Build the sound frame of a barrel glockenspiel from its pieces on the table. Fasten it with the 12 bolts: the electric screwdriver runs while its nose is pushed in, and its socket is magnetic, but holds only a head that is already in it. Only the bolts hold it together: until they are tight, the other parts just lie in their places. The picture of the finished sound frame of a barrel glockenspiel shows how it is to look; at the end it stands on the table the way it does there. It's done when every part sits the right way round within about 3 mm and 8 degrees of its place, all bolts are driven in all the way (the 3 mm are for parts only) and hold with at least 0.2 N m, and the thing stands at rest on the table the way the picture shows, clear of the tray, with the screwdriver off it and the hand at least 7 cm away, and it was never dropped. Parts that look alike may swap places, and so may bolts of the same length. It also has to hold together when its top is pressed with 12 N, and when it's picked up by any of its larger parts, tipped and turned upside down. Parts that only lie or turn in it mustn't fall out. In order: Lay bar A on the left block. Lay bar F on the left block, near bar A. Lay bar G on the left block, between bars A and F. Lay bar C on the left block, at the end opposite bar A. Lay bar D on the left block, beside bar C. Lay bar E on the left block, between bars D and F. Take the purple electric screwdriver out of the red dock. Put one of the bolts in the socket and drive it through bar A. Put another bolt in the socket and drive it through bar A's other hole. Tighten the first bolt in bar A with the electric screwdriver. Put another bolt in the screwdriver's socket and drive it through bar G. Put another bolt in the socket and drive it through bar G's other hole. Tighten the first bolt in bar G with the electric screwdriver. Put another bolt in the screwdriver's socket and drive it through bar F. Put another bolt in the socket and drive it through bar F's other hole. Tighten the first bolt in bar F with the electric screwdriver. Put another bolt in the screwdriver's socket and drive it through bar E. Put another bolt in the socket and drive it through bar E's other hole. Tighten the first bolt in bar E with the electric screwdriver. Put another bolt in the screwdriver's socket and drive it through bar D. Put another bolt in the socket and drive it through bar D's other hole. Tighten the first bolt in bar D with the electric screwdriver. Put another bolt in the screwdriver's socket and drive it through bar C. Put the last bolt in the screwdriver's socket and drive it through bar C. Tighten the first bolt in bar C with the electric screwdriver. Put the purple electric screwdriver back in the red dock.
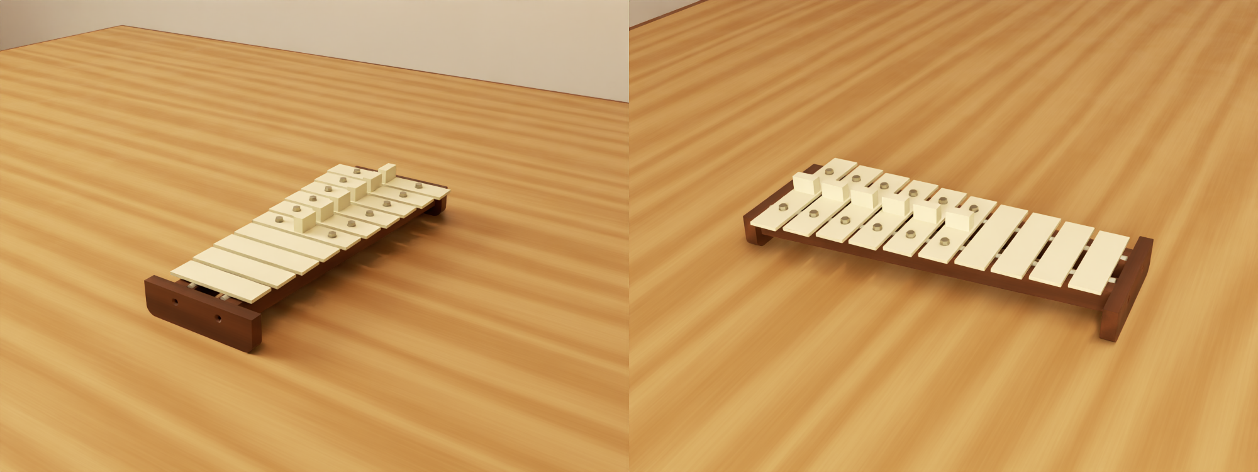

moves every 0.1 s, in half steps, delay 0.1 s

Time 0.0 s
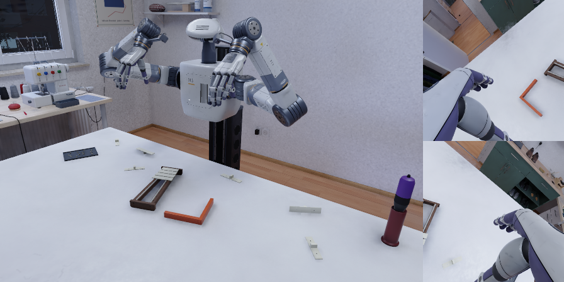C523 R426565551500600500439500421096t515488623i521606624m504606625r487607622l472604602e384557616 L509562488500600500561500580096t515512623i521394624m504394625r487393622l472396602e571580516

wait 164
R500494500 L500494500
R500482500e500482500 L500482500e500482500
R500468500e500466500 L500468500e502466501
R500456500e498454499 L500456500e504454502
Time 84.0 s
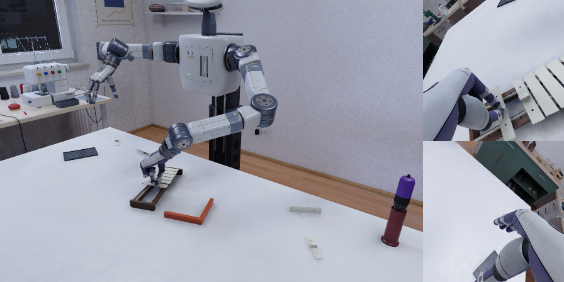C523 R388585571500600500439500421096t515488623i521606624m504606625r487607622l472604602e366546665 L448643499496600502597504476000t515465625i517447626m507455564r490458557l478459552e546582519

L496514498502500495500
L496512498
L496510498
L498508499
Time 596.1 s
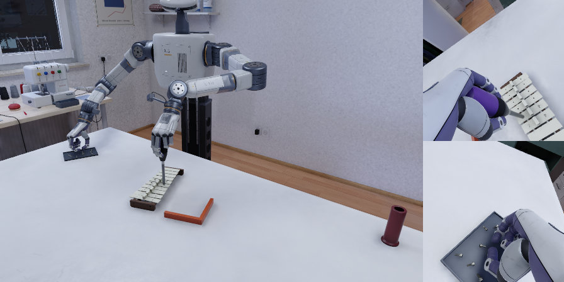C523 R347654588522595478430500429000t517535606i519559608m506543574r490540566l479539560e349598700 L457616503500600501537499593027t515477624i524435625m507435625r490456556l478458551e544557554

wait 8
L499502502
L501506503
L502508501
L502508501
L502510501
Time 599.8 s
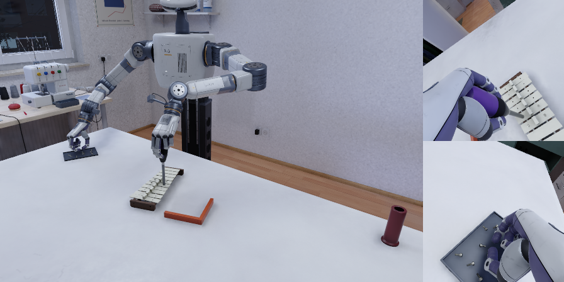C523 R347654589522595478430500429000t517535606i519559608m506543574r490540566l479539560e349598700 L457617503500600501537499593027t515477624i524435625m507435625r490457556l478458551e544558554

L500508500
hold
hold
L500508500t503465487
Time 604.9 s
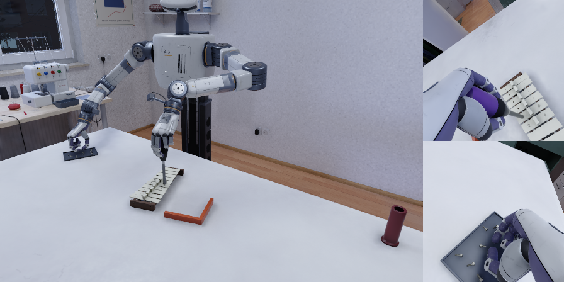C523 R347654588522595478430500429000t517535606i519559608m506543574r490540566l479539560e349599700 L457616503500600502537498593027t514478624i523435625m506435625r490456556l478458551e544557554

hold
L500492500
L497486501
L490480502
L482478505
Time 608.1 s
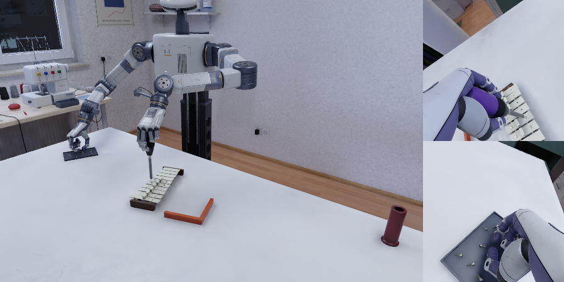C523 R347654588522595478430500429000t517535606i519559608m506543574r490540566l479539560e349599700 L444612506501600501537499593027t515477624i524435625m506435625r490456556l478458551e534556551

hold
Li497514495
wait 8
L499500502
L498502504
L498506504
L498508504
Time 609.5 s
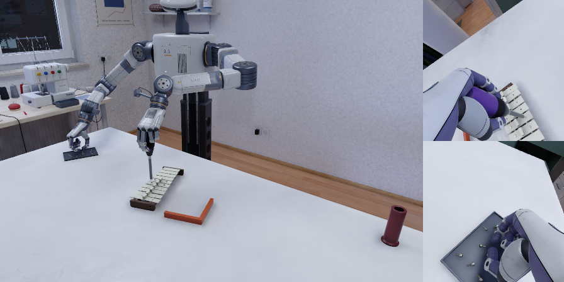C523 R347654588522595478430500429000t517535606i519559608m506543574r490540566l479539560e349599700 L444613506501600501537499593027t515477624i524435625m506435625r490456556l478458551e533556551

L498510504
L498510504
L501510503
L501506503
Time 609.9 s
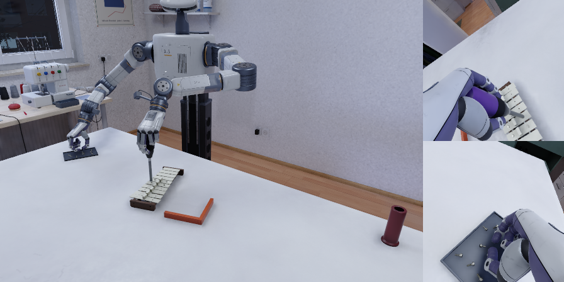C523 R347654588522595478430500429000t517535606i519559608m506543574r490540566l479539560e349599700 L444615507501600501537499593027t515477624i524435625m506435625r490456556l478458551e533558551

L501502503t503465486
L500500500
L500500500
hold
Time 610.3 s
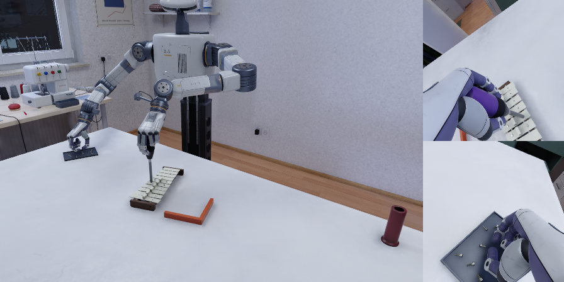C523 R347654588522595478430500429000t517535606i519559608m506543574r490540566l479539560e349599700 L444616507501600501537499593027t515477624i524435625m506435625r490456556l478458551e533558552

Li497515495
hold
hold
hold
hold
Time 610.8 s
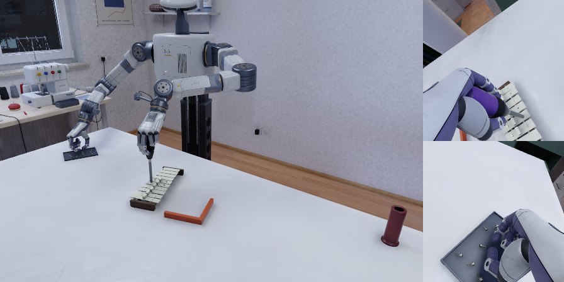C523 R347654588522595478430500429000t517535606i519559608m506543574r490540566l479539560e349599700 L444616507501600501537499593027t515477624i523435625m506435625r490456556l478458551e533558552

hold
hold
hold
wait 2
L500500500500502500500
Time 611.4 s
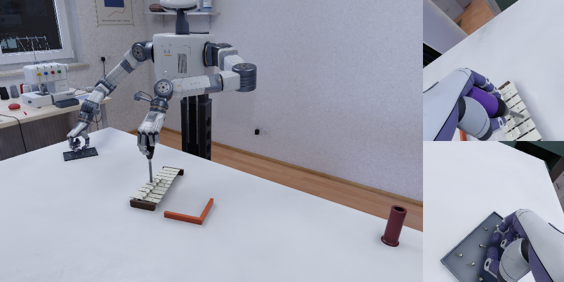C523 R347654588522595478430500429000t517535606i519559608m506543574r490540566l479539560e349599700 L444616507501600501537499593027t515477624i523435625m506435625r490456556l478458551e533558552

L501500498500510500500
L501500498500518500500
L501500498500524500500
L501500498498530499500
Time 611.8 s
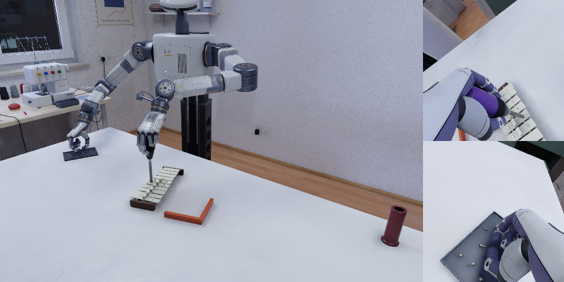C523 R347654589522595478430500429000t517535606i519559608m506543574r490540566l479539560e349599700 L444616507501600501548499588027t515477624i523435625m506435625r490456556l478458551e535558552

L501500498500536500500e514492502
L500500500500536500500
L500498500500536500500
L499498502500538500500
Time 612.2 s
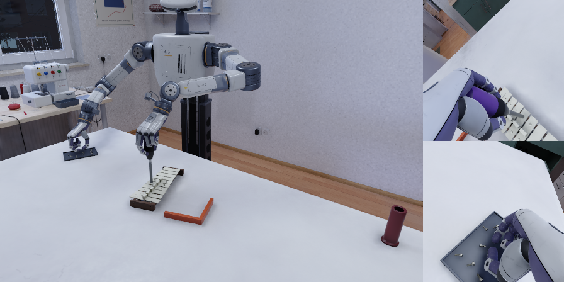C523 R347654588522595478430500429000t517535606i519559608m506543574r490540566l479539560e349599700 L444616507501600500569499572027t515477624i523435625m506435625r490456556l478458551e538557552

L499500502500538500500
L500498500500536500500
L500496500500536500500e500496500
L499496502499538502500
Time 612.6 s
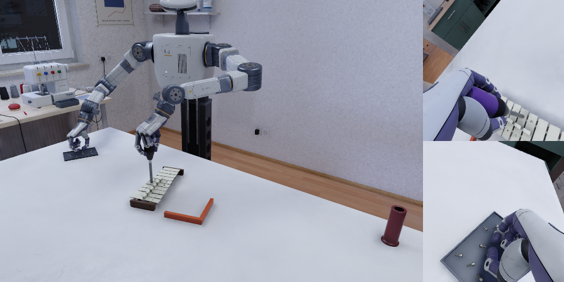C523 R347654588522595478430500429000t517535606i519559608m506543574r490540566l479539560e349599700 L444616507501600500586499550027t515477624i523435625m506435625r490456556l478458551e539557553

L499496502500538500500
L499496502500536500500
L499496502500536500500
L499496502500532500500
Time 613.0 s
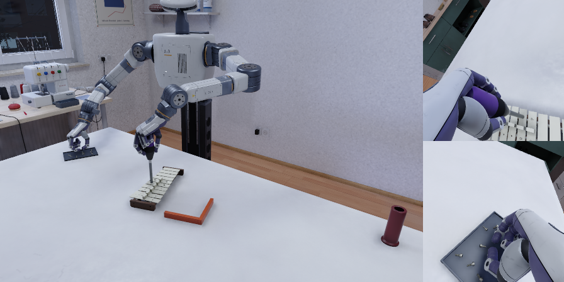C523 R347654588522595478430500429000t517535606i519559608m506543574r490540566l479539560e349599700 L444616507501600500597499525027t515477624i523435625m506435625r490456556l478458551e537559553

L499496502500528500500
L499496502500524500500
L499496502500518500500
L499496502500510500500
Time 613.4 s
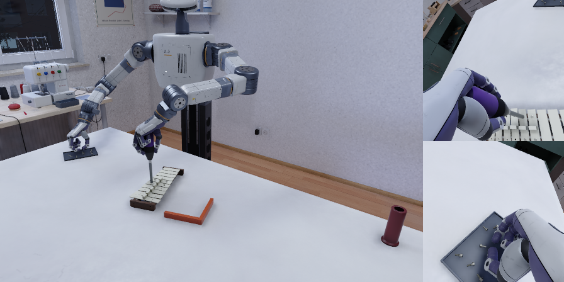C523 R347654588522595478430500429000t517535606i519559608m506543574r490540566l479539560e349599700 L444616507501600499600499507027t515477624i523435625m506435625r490456556l478458551e534561552

hold
Lt502465486
hold
hold
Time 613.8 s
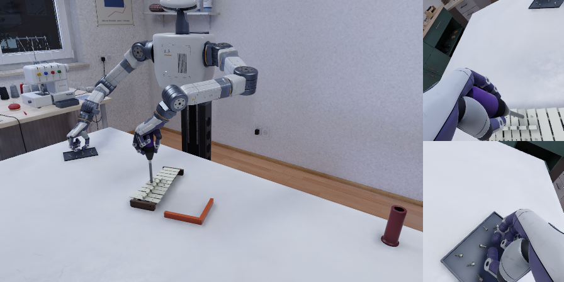C523 R347654588522595478430500429000t517535606i519559608m506543574r490540566l479539560e349599700 L444616507501600499600499506027t515477624i523435625m506435625r490456556l478458551e534561552

hold
hold
hold
hold
hold
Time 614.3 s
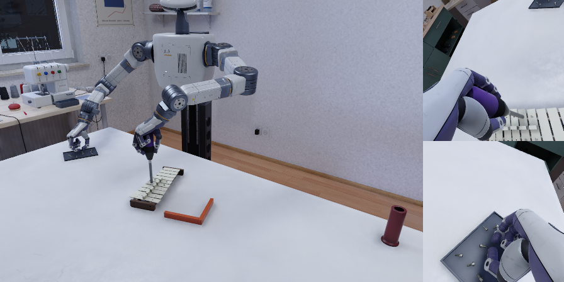C523 R347654588522595478430500429000t517535606i519559608m506543574r490540566l479539560e349599700 L444616507501600499600499506027t515477624i523435625m506435625r490456556l478458551e534561552

hold
Li498515495
Lt501465486
hold
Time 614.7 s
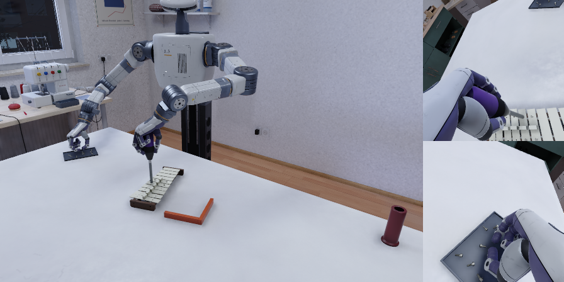C523 R347654588522595478430500429000t517535606i519559608m506543574r490540566l479539560e349599700 L444616507501600499600499506027t515477624i523435625m506435625r490456556l478458551e534561552

L500498500
hold
hold
hold
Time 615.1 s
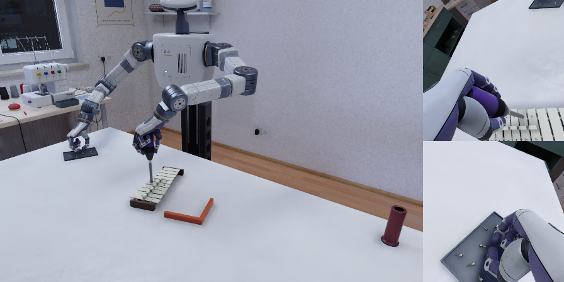C523 R347654588522595478430500429000t517535606i519559608m506543574r490540566l479539560e349599700 L444616507501600499600499506027t515477624i523435625m506435625r490456556l478458551e534561552

hold
hold
hold
hold
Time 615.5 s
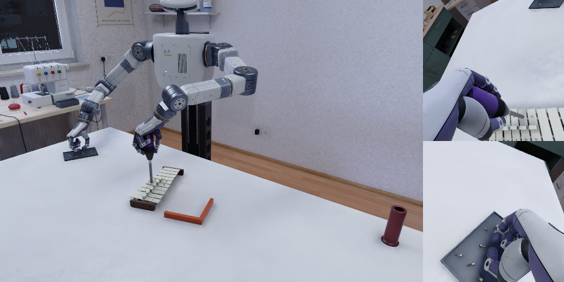C523 R347654588522595478430500429000t517535606i519559608m506543574r490540566l479539560e349599700 L444616507501600500600499506027t515477624i523435625m506435625r490456556l478458551e534561552

hold
L502498501
L502502501
L502504501
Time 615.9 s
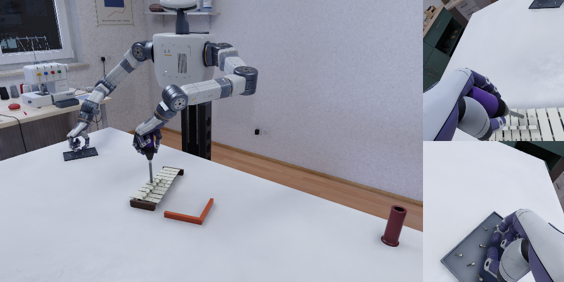C523 R347654588522595478430500429000t517535606i519559608m506543574r490540566l479539560e349599700 L444616507501600499600499506027t515477624i523435625m506435625r490456556l478458551e534562552

L502506501
L503508499e502496501
L503510499
L503510499
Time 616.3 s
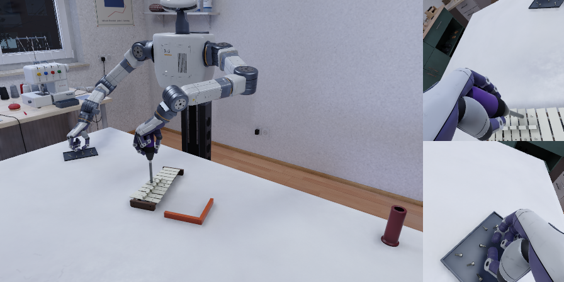C523 R347654589522595478430500429000t517535606i519559608m506543574r490540566l479539560e349598700 L444617507501600499600499506027t515477624i523435625m506435625r490456556l478458551e534561552

L502510501
hold
hold
Lt501465487
